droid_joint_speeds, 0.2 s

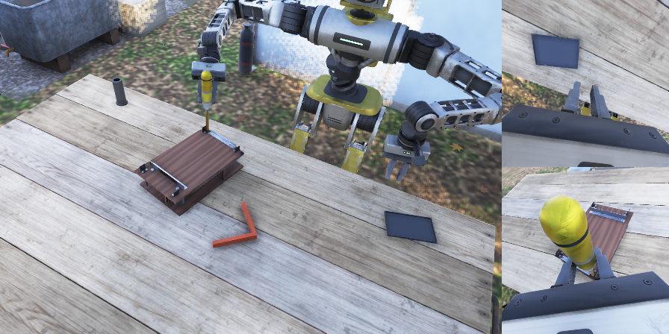R joints 112 114 -119 127 89 -37 -15, 389 -372 212, 72 33 -61, 42 -91 1, 33. L joints 86 62 -88 115 -93 89 63, 398 260 178, 1 0 -100, 18 -98 0, 20. Torso joints 407. Base. Camera 1273 182 921, -66 -28 -70, -44 90 6

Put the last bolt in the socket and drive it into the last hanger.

[-0.01, -0.01, -0.03, -0.01, -0.01, 0.04, -0.01, 0.78, 0.00, 0.00, 0.00, 0.00, 0.00, 0.00, 0.00, 0.82, 0.000, 0.000, 0.000, 0.00]
